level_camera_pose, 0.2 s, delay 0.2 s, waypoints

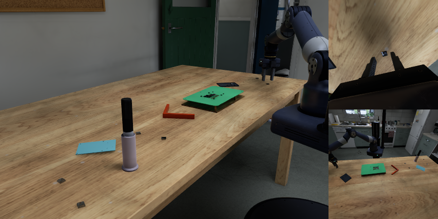R 616 380 1654, 0 100 -1, 98 0 19, 44. Base. Camera 417, 0 33 95, 100 1 0
R654595663500600499598500519044 B500500500

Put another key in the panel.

R655596664500600500598500519044
